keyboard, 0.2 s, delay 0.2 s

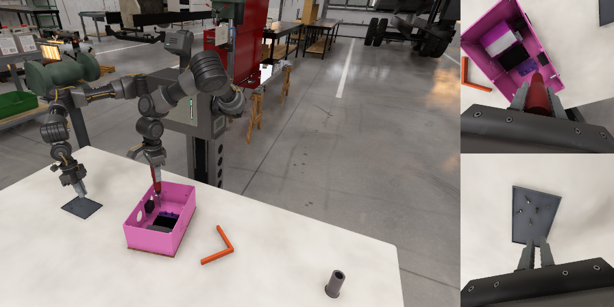R -617 771 869, 22 97 -13, 0 13 99, 12. L -266 620 817, 0 100 -1, -56 0 83, 35. Base. Camera 838, 2 53 85, 100 -4 0

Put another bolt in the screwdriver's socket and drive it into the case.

R> a10 f9 i2 e10 j3 L> x13
